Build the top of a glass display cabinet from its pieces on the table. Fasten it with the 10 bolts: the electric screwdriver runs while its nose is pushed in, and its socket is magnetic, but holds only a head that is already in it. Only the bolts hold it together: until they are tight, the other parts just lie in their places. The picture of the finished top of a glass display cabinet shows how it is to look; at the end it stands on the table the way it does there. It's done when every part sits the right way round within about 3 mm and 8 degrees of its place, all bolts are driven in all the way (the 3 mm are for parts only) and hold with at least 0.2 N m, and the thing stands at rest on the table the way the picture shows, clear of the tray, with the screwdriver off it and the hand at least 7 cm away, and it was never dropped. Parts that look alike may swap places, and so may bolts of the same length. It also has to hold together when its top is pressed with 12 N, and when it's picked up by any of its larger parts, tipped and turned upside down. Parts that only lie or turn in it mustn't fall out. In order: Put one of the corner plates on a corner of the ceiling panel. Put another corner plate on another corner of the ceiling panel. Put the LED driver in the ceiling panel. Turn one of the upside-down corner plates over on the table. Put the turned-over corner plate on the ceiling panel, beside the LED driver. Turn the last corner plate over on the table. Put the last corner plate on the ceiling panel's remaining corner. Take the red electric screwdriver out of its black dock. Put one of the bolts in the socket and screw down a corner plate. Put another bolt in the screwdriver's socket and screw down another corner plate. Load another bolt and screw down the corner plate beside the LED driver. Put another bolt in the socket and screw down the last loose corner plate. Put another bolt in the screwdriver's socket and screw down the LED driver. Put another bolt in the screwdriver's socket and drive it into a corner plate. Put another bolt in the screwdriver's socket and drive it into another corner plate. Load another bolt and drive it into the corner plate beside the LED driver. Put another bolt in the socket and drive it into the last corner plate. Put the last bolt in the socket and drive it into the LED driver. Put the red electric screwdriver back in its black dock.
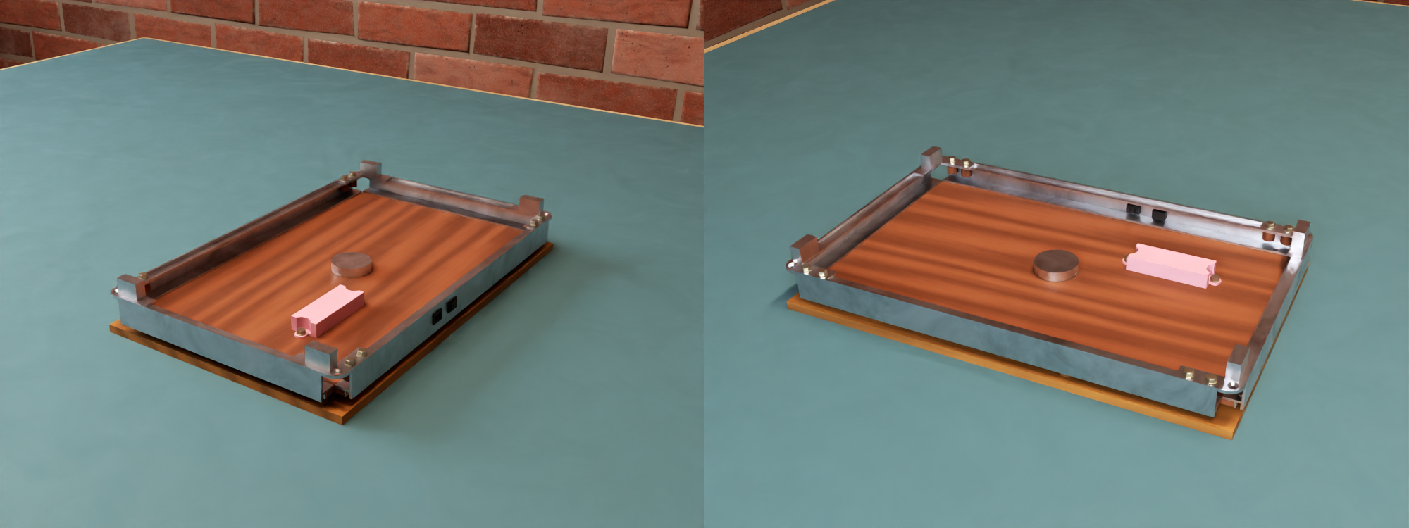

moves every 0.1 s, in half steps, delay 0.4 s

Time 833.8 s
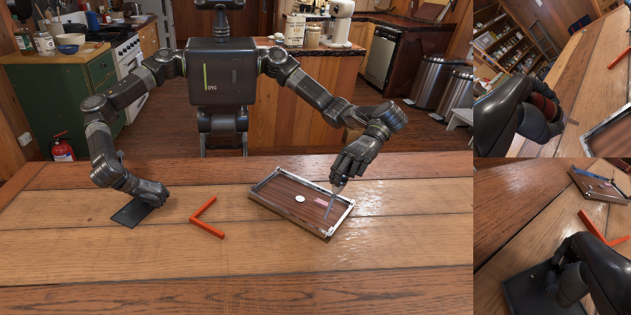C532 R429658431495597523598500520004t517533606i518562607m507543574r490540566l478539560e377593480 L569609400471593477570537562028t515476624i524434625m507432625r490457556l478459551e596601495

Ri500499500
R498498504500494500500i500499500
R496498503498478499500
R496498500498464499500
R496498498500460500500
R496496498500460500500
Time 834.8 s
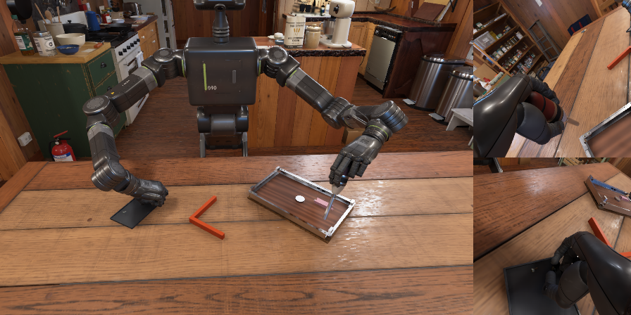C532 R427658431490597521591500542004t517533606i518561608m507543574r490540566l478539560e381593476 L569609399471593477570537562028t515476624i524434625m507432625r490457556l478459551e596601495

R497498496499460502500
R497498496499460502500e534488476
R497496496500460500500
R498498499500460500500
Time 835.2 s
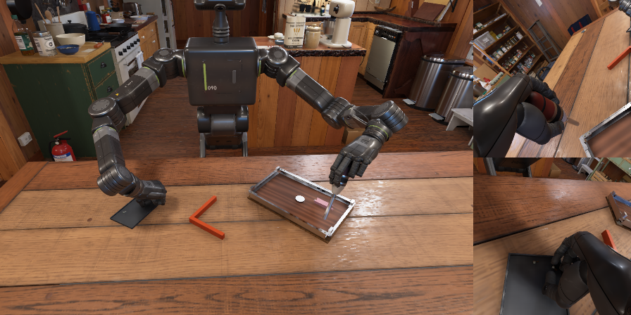C532 R427658430486597517576500565004t517533606i518561608m507543574r490540566l478539560e388593472 L569609399471593477570537561028t515476624i524434625m507432625r490457556l478459551e596601495

R498498499500462500500
R498498499500460500500
R497498496500460500500
R502492496500466500500
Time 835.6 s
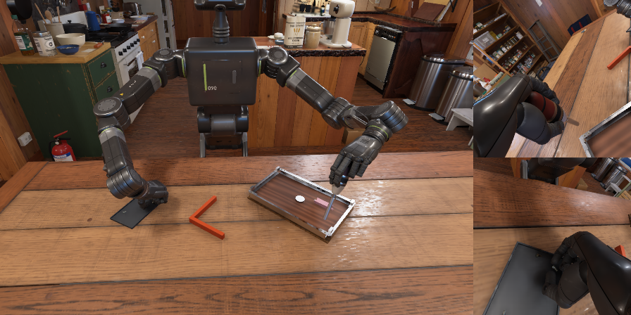C532 R426658429481597512555500583004t517533606i518561608m507543574r490540566l478539560e394591467 L569609399471593477570537562028t515476624i524434625m507432625r490457556l478459551e596601495

R504476500499480502500
R511460501e502470492
R517460502
R518470500
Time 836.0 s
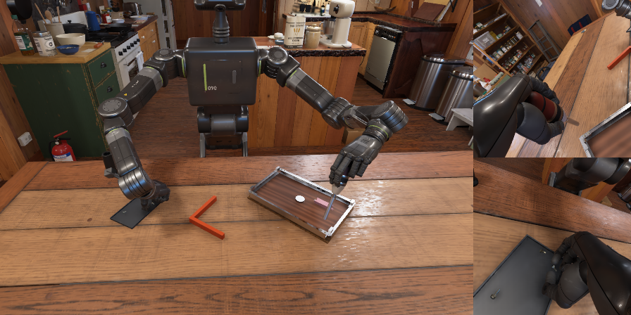C532 R426658428479597507531500595004t517533606i518561608m507543574r490540566l478539560e399591465 L569609399471593477570537561028t515476624i524434625m507432625r490457556l478459551e596601495

R513484502e510490494
hold
hold
hold
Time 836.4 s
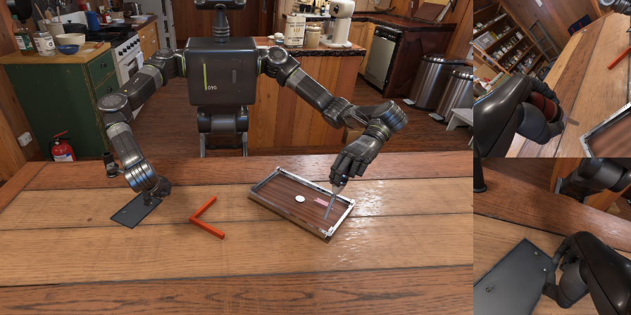C532 R429652427477597505525501597004t517533606i518561608m507543574r490540566l478539560e399586463 L569609400471593477570537561028t515476624i524434625m507432625r490457556l478459551e596601495

hold
hold
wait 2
Lt504469489
hold
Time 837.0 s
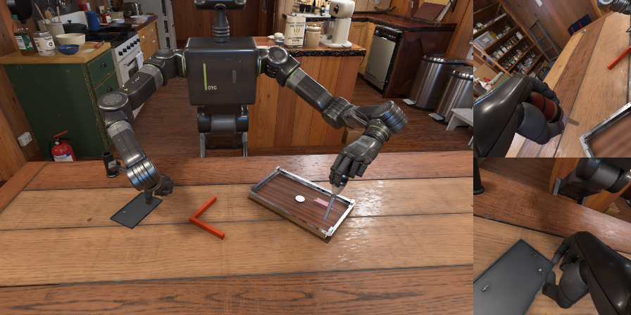C532 R430651427478597505526501597004t517533606i518561608m507543574r490540566l478539560e400585463 L569609399471593477570537561028t515476624i524434625m507432625r490457556l478459551e596601495

hold
hold
R499498502 Lt502469489
hold
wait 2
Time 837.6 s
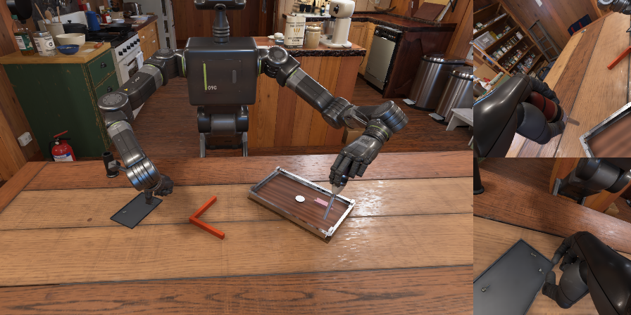C532 R430651427478597505526501597004t517533606i518561608m507543574r490540566l478539560e400585463 L569609399471593477570537561027t516476624i524434625m507432625r490457556l478459551e596601495

hold
hold
hold
hold
hold
hold
Lt501469489
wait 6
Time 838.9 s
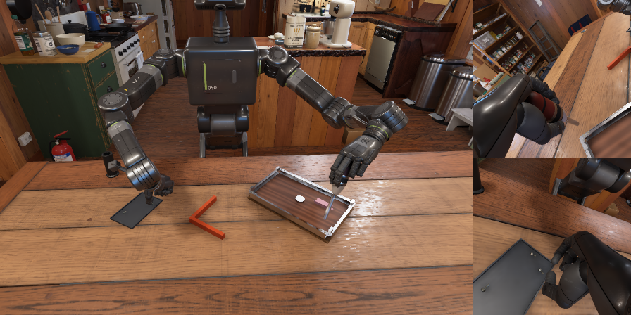C532 R430651427478597505526501597004t517533606i518561608m507543574r490540566l478539560e400585463 L570609399471593477570537561027t516476624i524434625m507432625r490457556l478459551e596601495

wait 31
R496500503500504500500
R495506502500516500500
R490514502500526500500
R486518502501534498500
R486522502498532499500
R491526500498524499500
R497526501500512500500
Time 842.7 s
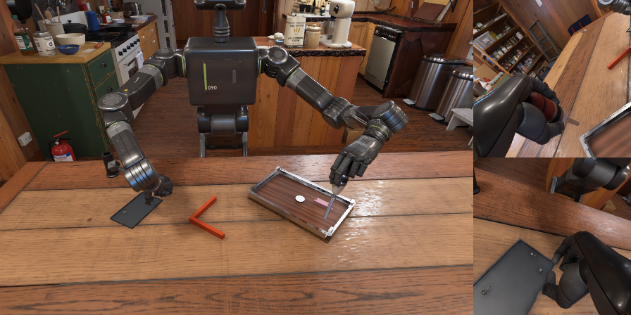C532 R430651427478597507532501595004t517533606i518561608m507543574r490540566l478539560e400585463 L570609399471593477570537561027t516476624i524434625m507432625r490457556l478459551e596601495

R500514500
R499504502
hold
hold
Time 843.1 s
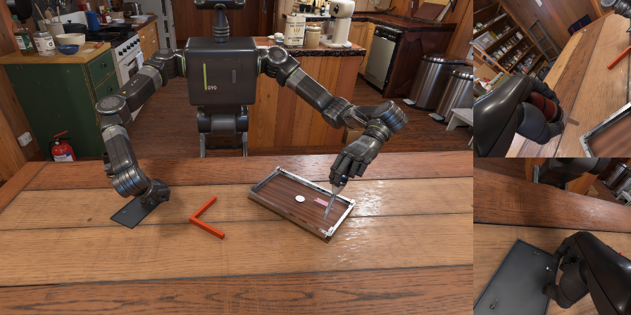C532 R428657427480597511549501587004t517533606i518561608m507543574r490540566l478539560e397589465 L569609399471593477570537561027t515476624i524434625m507432625r490457556l478459551e596601495

hold
R499500502
R498504504
R498508504
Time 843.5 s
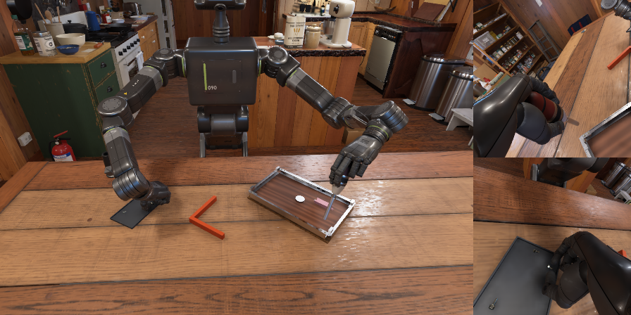C532 R428658427480597511550500587004t517533606i518561608m507543574r490540566l478539560e398590465 L569609399471593477570537561027t515476624i524434625m507432625r490457556l478459551e596601495

R496510503
R497510501
hold
R497506501
R497504501
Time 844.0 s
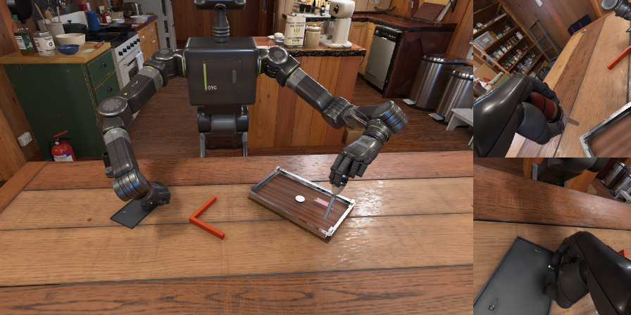C532 R428659427480597511550500587004t517533606i518561608m507543574r490540566l478539560e399590465 L570609399471593477570537561027t515476624i524434625m507432625r490457556l478459551e596601495

Rt500504500i500496500
R497502501
Rt500504500i500496500
R498500504i501495500
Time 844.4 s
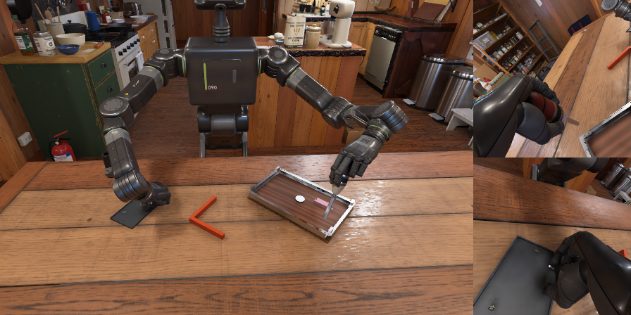C532 R428659427480597512550499587004t517533606i518561607m507543574r490540566l478539560e399591465 L570609400471593477570537561027t515476624i524434625m507432625r490457556l478459551e596601495

R500496504
R498498504t500501500i501495500
R499500502t500502500i500496500
R497506501
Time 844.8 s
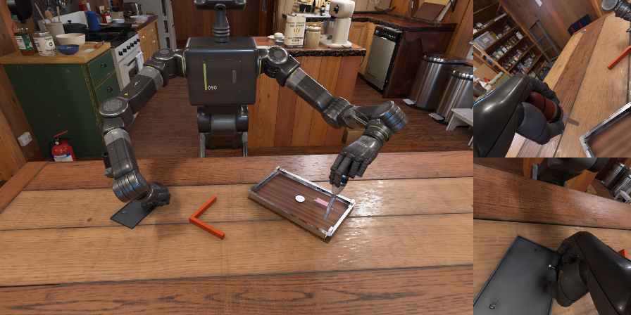C532 R428659427480597512550500587000t518536606i518558608m507543574r490540566l478539560e399591465 L569609399471593477570537561027t515476624i524434625m507432625r490457556l478459551e596601495

Rt500503500
Rt500502499i500497499 Lt501469489
Rt501508496i502492495m500500498r500500498l501500498
Rt502514491i503486490m500500497r500500497
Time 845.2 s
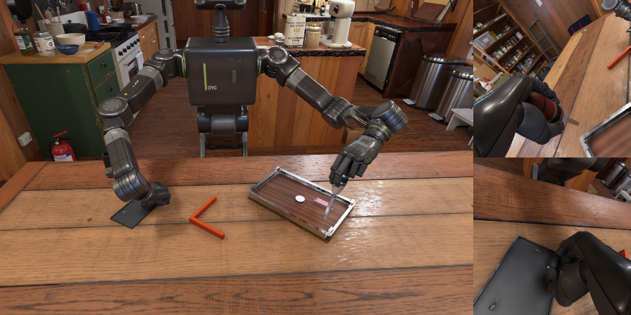C532 R428659427480597511550500587000t518538606i519552608m507543574r490540566l478539560e399590465 L569609399471593477570537561027t515476624i524434625m507432625r490457556l478459551e596601495

Rt502515490i503485489m500500497l501500497 Lt502469489
Rm500500497r500500497
Rt502515491m500500497r500500497l500500498
R496502503m500500497l500500498
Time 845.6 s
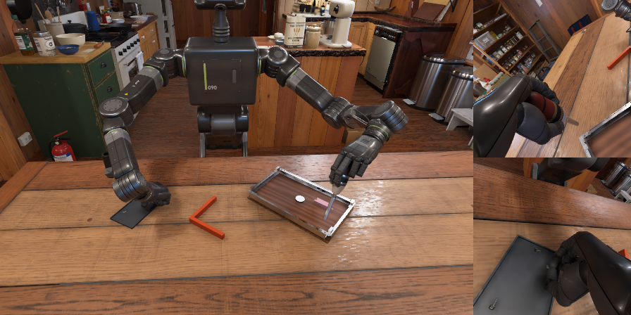C532 R428659427480597511550500587000t518539606i519552607m507543574r490540565l478540559e399591465 L570609400471593477570537561027t515476624i524434625m507432625r490457556l478459551e596601495

R496498503m500500497r500500497l500500498
R496490503m500500497l500501498
R496480503m500500497r500501497l500501498
R498470504i503485489m500500497l500501498 Lt503469489
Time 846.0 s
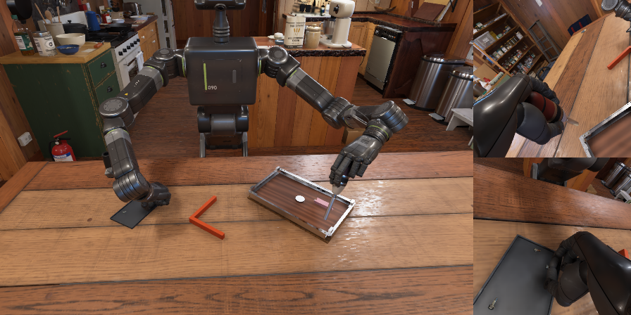C532 R428659427480597511550500587000t518539605i520552607m507543570r490540562l479540556e399591465 L570609399471593477570537561027t515476624i524434625m507432625r490457556l478459551e596601495

R498466504l500501498
R498466504m500501498r499501499l500501498
R499478502r499501499
R499490502m500501499
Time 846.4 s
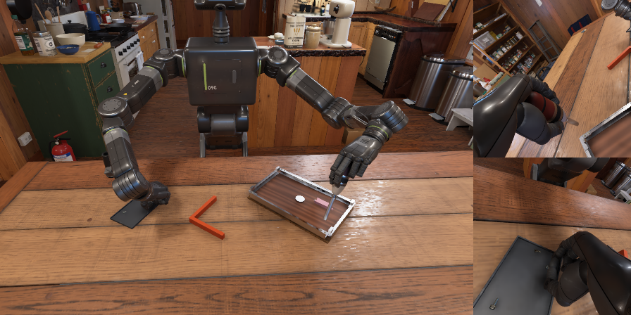C532 R427658427480597511550500587000t518539606i520551608m507543566r491540559l479540554e398590465 L569609399471593477570537561027t515476624i524434625m507432625r490457556l478459551e596601495

Rm500501499r500501499
hold
Rr500501499
hold
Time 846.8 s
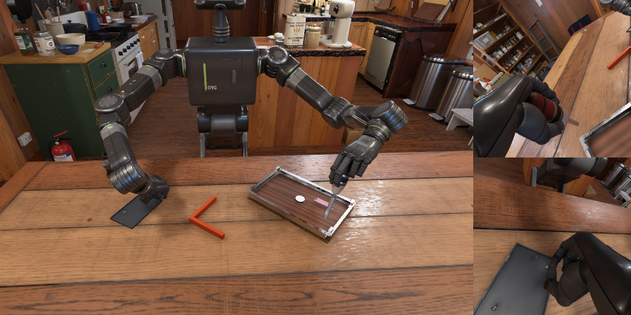C532 R427652427480597511549500587000t518539606i519551608m507544563r490542557l478542551e396588465 L569609399471593477570537561027t515476624i524434625m507432625r490457556l478459551e596601495

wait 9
Lt503469489
R499494502498504499500
R499484502498514499500
R497474501500524500500
R500468500500532500500
R502470501502538501500
R504474500502540501500
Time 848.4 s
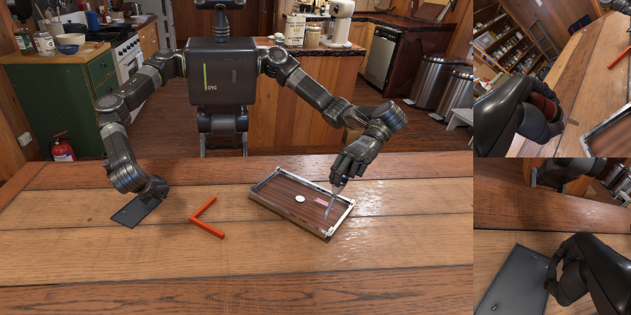C532 R428652427480597511550500587000t518539606i519551608m507545562r490543556l478542551e396588465 L569609399471593477570537561027t515476624i524434625m507432625r490457556l478459551e596601495

R506482501503540499500e480494510
R509488500503540499500
R509490500502540501500
R509490500502540501500
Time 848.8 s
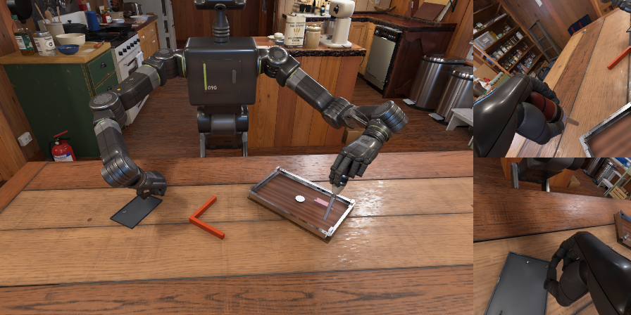C532 R428647427482597515567501575000t518539606i519551608m507545562r490543556l478542551e391586467 L569609399471593477570537561027t515476624i524434625m507432625r490457556l478459551e596601495

R507488499502540501500
R507488499503542499500
R508490502502542501500
R508490502502540501500
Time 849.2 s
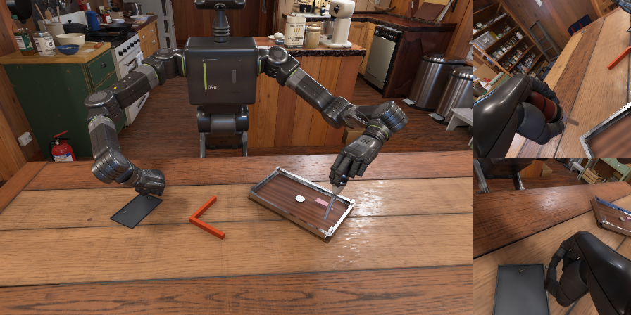C532 R430644427487597521584500554000t518539606i519551608m507545562r490543556l478542551e387586470 L569609399471593477570537561027t515476624i524434625m507432625r490457556l478459551e596601495

R510488503502540501500e470492521 L493490505
R511488501503540499500 L480478508
R511488501503540499500 L459472516499502502500
R508490502505540498500 L434470526499504502500
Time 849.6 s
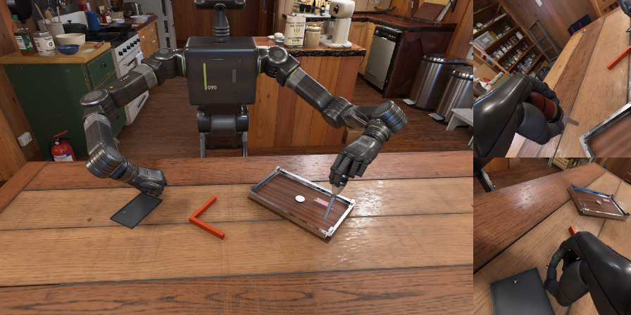C532 R432642427493596525596500528000t518539606i519551608m507545562r490543556l478542551e381586474 L569609399471593477570537561027t515476624i524434625m507432625r490457556l478459551e596601495

R506490501508540497500 L413476534498506504500t503469489
R506490501510538494500 L403476536496506503500
R507490499512536493500 L403478536498506504500
R509490500513536491500 L405478536498506504500
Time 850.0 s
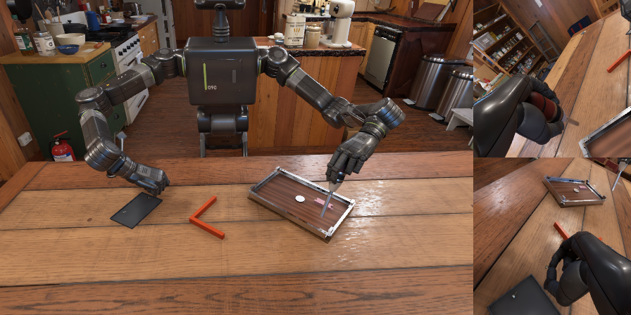C532 R434640427500596528600500501000t518539606i519551608m507545562r490543556l478542551e376585478 L566606401471593477570537561027t515476624i524434625m507432625r490457556l478459551e596601495

R509490500514536489500 L405478536498506504500
R508490502516536490500e482498518 L406480539498506504500
R506490501516536490500 L405478541498506504500
R509490500516536490500t501515491 L404478538498506504500
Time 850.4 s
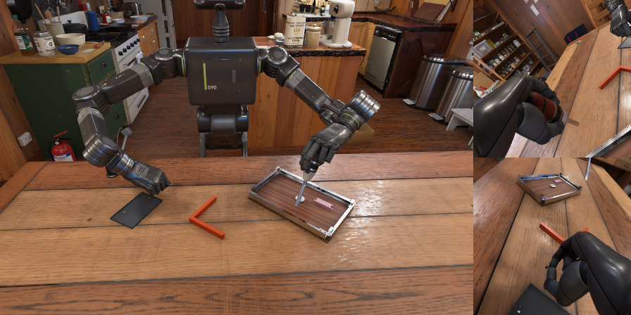C532 R436639427511594533597498474000t518539606i519551608m507545562r490543556l478542551e371585482 L548602407468592477571539558027t515476624i524434625m507432625r490457556l478459551e595605496

R508490502514536489500 L402476537498506504500
R508490502514536489500 L405478536498506504500
R506492501516536490500 L407476537498506504500
R508490502516536490500 L407474537496506503500
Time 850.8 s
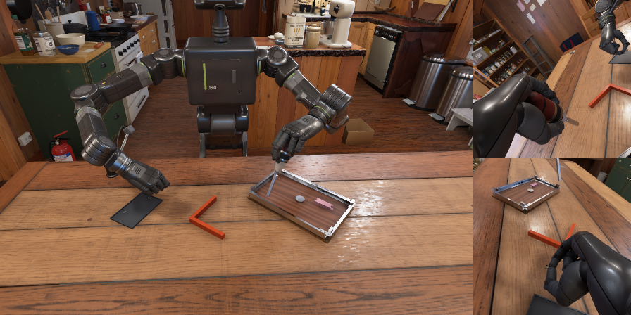C532 R439637427528588539586496448000t518539606i519551608m507545562r490543556l478542551e367586487 L526599415465591477573542554027t515476624i524434625m507432625r490457556l478459551e590608494

R510490503516534490500 L407474537496506503500
R513490502515530487500 L408472536498506504500
R515490501518524482500 L407472537498506504500
R518486500518514476500i503484488e503508499 L408476536498506504500
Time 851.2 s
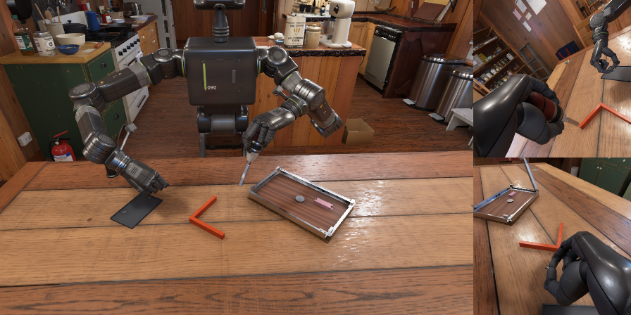C532 R441635427542582539572496431000t518539606i519551608m507545562r490543556l478542551e365586490 L509595421463590478574543551027t515476624i524434625m507432625r490457556l478459551e585609490

R519484498520508472500 L408480536498506504500
R523482498519502469500 L408480536498506504500
R522484500519500469500 L418484532496506503500
R520486501517500473500 L435492524498504504500
